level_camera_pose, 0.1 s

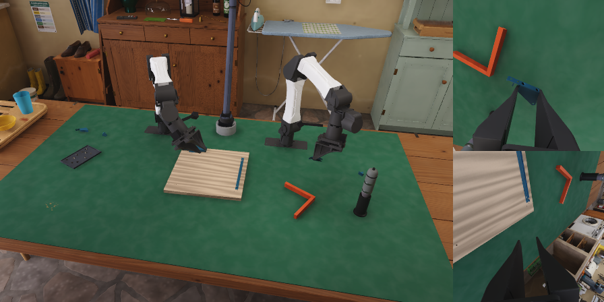R -94 742 1058, 59 73 -34, 76 -65 -9, 25. L 355 804 1100, -13 97 -22, 46 25 85, 32. Camera 916, 0 58 82, 100 0 0
R477685514559573466576435491025 L589701525487597478546525585032

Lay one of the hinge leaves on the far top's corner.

R487684515566569471571430491022 L582699523480595475566532568022
